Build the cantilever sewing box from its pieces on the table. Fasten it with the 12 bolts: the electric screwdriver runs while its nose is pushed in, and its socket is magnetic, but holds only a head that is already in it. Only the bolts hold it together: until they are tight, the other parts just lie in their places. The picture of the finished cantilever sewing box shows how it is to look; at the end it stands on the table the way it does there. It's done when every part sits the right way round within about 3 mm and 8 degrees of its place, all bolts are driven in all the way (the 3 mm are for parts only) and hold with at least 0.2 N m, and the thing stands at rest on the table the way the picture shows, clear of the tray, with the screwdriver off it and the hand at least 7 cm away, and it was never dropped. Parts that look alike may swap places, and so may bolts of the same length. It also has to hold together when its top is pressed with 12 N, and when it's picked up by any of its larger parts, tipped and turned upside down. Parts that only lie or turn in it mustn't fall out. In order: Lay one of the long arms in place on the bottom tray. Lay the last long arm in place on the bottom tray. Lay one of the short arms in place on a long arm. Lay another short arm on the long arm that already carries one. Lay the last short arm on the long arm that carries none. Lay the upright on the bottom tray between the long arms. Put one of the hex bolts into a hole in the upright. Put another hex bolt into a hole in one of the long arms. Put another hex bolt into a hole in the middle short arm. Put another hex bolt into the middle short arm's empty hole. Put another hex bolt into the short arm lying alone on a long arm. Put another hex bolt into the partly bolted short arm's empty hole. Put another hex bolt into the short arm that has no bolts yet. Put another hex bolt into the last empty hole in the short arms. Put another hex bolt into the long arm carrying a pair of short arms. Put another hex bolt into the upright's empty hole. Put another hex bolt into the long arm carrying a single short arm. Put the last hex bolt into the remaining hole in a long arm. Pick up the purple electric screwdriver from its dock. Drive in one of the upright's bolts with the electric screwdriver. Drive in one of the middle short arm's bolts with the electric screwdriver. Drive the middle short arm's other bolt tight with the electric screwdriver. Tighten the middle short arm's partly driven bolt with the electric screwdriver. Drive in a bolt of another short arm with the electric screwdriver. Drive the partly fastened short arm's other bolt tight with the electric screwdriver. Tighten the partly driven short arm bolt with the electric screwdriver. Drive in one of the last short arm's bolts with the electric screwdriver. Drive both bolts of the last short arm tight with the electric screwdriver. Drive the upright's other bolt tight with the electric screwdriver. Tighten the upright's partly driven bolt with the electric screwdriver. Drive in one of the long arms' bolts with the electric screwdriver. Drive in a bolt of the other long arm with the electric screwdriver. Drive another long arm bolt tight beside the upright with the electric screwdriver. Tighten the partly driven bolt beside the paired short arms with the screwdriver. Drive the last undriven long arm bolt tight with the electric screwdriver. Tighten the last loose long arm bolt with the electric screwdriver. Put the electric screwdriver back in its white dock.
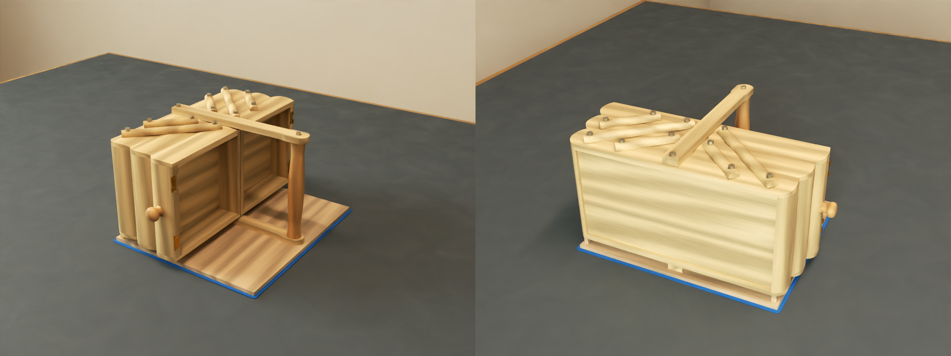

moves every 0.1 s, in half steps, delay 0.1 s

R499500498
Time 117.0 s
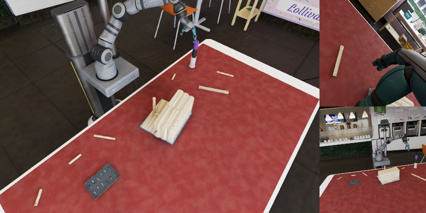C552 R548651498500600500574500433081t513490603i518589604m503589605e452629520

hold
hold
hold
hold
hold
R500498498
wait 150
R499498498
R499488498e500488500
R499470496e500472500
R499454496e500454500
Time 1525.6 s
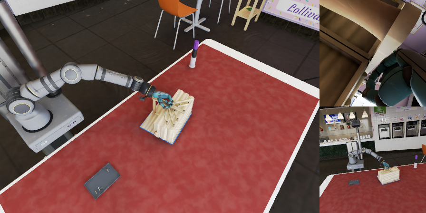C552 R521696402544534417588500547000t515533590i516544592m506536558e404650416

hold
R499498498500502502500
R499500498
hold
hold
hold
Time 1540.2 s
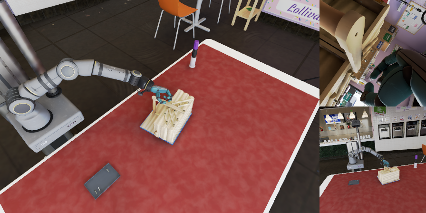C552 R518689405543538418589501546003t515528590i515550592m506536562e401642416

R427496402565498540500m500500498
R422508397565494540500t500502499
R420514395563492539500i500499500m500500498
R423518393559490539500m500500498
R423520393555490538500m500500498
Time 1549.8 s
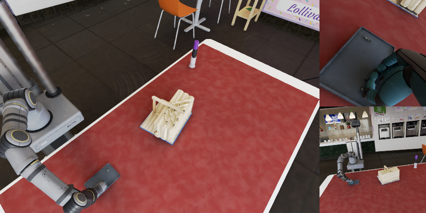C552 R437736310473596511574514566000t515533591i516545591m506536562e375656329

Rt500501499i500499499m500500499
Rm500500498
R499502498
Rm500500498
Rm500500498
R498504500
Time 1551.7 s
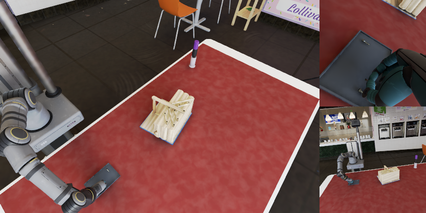C552 R436732310473596510574514566000t515533590i516545591m506536559e375652329

hold
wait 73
Ri500498499
hold
hold
hold
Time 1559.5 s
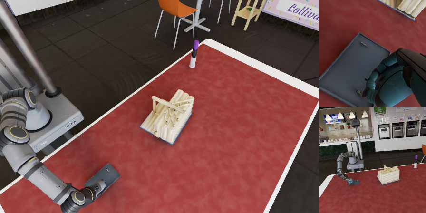C552 R436731310472596511574514566000t515533590i516544591m506536559e375652329

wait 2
R500498502
R504484509500502500500
R512468519500504500500
R524452539500506500500
R536446558500508500500
R546440577500510500500
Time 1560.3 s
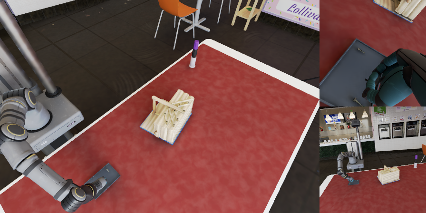C552 R438726313473596511575514564000t515533590i516544591m506536559e375647330

R552440586500510500500
R554440593500512500500
R555444597500512498500
R554446601499512498500
R552450601495510495500
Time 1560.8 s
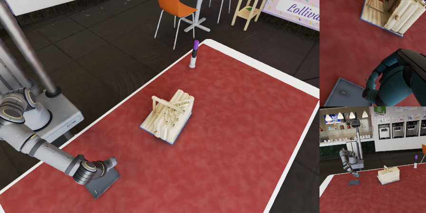C552 R450713332474596513581515557000t515533590i516544591m506536559e377634338

R550456594492508492500
R548462585490508489500
R542470574490508491500
R538474565490506491500
R534478555490506491500
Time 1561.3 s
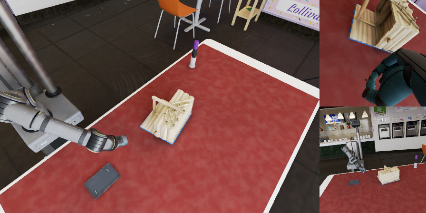C552 R462704353480598508585513551000t515533590i516544591m506536559e379624347

R530478548490504491500
R526480545490504491500
R523482542490504491500
R521486540491504494500
R518488537491504494500
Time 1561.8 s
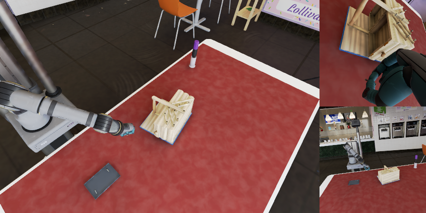C552 R469699364486599501588512546000t515533590i516544591m506536559e381620355

R518490535491504494500
R519488533491502494500
R517490531491502494500
R518490527491502494500
R516490528491504494500
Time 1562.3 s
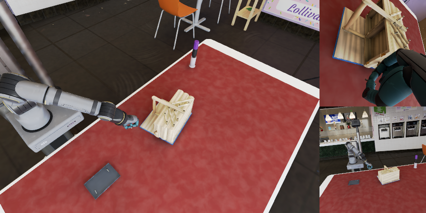C552 R473697372490599494589511543000t515533590i516544591m506536559e383617362

R514490526493504494500
R514488528493502494500
R512488526491502496500
R514490526491502496500
R515492524491502496500
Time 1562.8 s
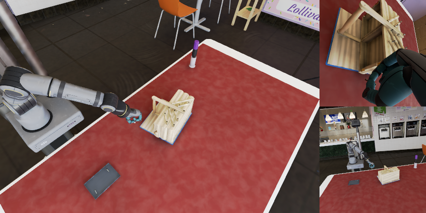C552 R477695379494599488591510541000t515533590i516544591m506536559e385615368

R515492524493502494500
R513490524493502494500
R513490524493502494500
R513490524493502494500
R513492524493502496500
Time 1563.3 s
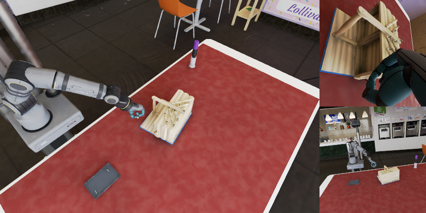C552 R481693384498598482592509539000t515533590i516544591m506536559e386614374

R511494523493502496500
R513494524491502496500
R513494522491502494500
R513494524491502494500
R511494523493502494500
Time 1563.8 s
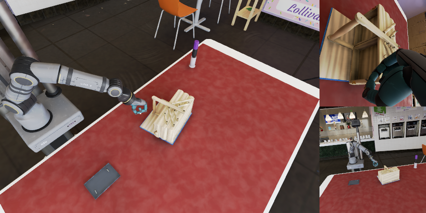C552 R484692390501597475593508536000t515533590i516544591m506536559e388614379

R511492523493502496500
R511492521493502496500
R511494521491502496500
R511494523491502496500
R511494521491502496500
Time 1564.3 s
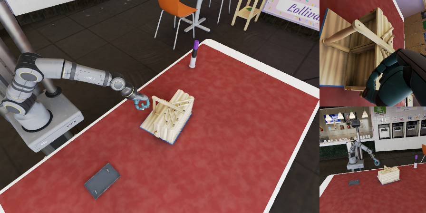C552 R487690395504595470594507534000t515533590i516544591m506536559e389615385

R513494522491502494500
R513494522493500494500
R511494523493500494500
R511494521491502496500
R511496521491502496500
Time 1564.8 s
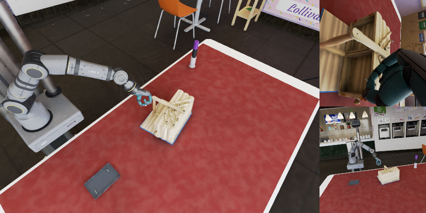C552 R490689400507593463594506533000t515534590i516544591m506536559e391616390

R513496522491502496500
R513494522491502494500
R511496521491502494500
R511496521491500494500
R511496521491500496500
